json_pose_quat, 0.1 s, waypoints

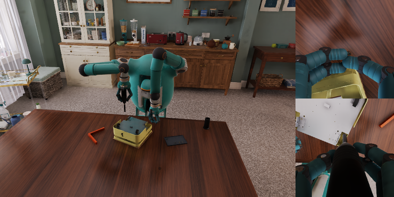R 329 -167 275, -2 -2 -100, 9 -100 2, 22, tips 0 -20 146, 12 21 146, -12 17 147. L 285 47 60, 1 0 -100, 69 72 0, 0, tips 0 5 128, 12 -5 130, -12 -4 130. Base. Camera 1551 108 922, -89 -8 -46, -9 100 1
{"right": {"position": [0.329, -0.167, 0.275], "rotation": [0.012, 0.999, 0.043, -0.009], "gripper": 0.022, "thumb": [0.000, -0.020, 0.146], "index": [0.012, 0.021, 0.146], "middle": [-0.012, 0.017, 0.147]}, "left": {"position": [0.285, 0.047, 0.060], "rotation": [0.004, 0.372, 0.928, -0.001], "gripper": 0.000, "thumb": [0.000, 0.005, 0.128], "index": [0.012, -0.005, 0.130], "middle": [-0.012, -0.004, 0.130]}, "base": [0.000, 0.000, 0.000]}

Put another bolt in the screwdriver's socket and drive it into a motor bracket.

{"right": {"position": [0.328, -0.167, 0.276], "rotation": [0.013, 0.999, 0.044, -0.005], "gripper": 0.006, "thumb": [0.000, 0.011, 0.130], "index": [0.012, -0.006, 0.133], "middle": [-0.012, -0.004, 0.138]}, "left": {"position": [0.283, 0.044, 0.082], "rotation": [0.005, 0.403, 0.915, -0.012], "thumb": [0.000, 0.004, 0.128], "index": [0.012, -0.004, 0.129], "middle": [-0.012, -0.004, 0.129]}}
